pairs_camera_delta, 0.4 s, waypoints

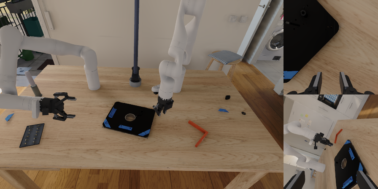R -351 68 799, 98 12 17, -16 96 25, 85. L 121 103 932, -4 71 70, 87 -32 37, 32. Camera 783, 4 -77 -64

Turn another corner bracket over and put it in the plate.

R: rotation rx=+0.0 ry=+0.1 rz=+0.0 | L: position x=+146 y=-1 z=+12 rotation rx=+2.4 ry=-13.1 rz=-13.5
